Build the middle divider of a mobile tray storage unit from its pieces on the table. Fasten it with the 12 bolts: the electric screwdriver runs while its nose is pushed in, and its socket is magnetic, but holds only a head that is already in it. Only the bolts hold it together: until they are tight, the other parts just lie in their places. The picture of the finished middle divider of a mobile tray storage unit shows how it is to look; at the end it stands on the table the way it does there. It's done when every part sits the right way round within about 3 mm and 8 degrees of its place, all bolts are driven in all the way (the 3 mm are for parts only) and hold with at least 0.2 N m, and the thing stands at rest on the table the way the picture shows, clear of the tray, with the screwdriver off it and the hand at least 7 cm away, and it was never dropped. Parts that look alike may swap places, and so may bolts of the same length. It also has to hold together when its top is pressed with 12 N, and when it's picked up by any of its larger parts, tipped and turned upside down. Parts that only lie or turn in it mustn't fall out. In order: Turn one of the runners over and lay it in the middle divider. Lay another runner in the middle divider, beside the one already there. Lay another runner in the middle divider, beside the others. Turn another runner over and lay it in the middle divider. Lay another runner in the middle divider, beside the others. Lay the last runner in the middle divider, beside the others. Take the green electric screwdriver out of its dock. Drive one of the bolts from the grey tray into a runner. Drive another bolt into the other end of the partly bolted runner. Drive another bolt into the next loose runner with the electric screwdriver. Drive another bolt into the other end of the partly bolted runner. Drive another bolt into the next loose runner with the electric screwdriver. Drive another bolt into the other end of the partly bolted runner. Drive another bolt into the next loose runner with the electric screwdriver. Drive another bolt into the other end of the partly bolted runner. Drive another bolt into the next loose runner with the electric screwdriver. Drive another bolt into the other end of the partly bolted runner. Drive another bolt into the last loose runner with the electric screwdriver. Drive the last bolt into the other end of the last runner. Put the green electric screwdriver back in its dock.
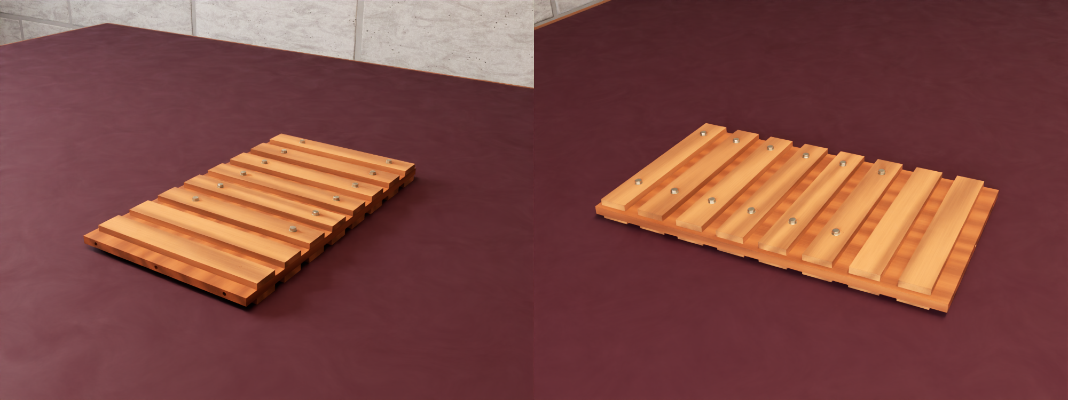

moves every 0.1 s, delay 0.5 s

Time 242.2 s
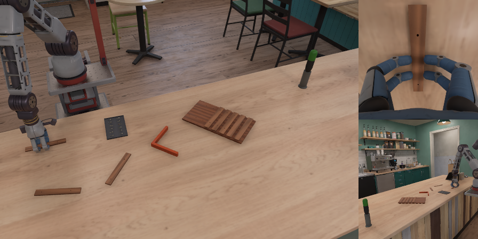C541 R350732466501600500537499407021t518481631i518518631m482518631r482481631e351584507

R500497500t500511494r500519489
R500494501t500510494i500483490m500483490r500518490
R502490501t500510495i500484491m500484491r500517491
R506487501t500509495i500484492m500484492
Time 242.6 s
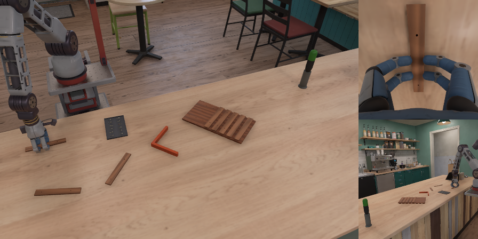C541 R350732466501600500536500407019t518482629i518517629m482517629r482482629e351584507

R512484503i500485492m500485492r500516491
R519484505
R528484508500496500500i500486492r500515492
R536486510500491500500t500508495m500486492
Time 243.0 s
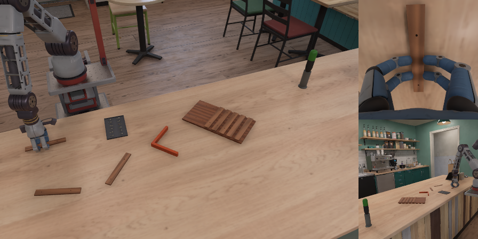C541 R350731467501600500537500407019t518482629i518517629m482517629r482482630e351583508

R543487512500485500500t500508496i500486493m500486493
R548489513500479500500
R550491513500475500500
R550493513500472500500
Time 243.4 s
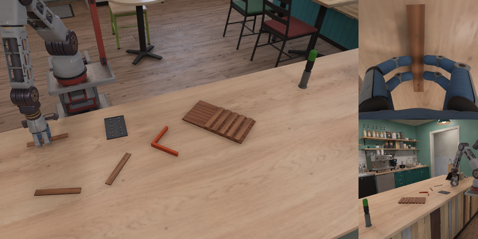C541 R355725468501600500537499407019t518482629i518517630m482517629r482482630e355579513

R549494514501470500500i500487493
R548495514501469499500m500487493r500514493
R546496512500469499500
R545496511500468499500
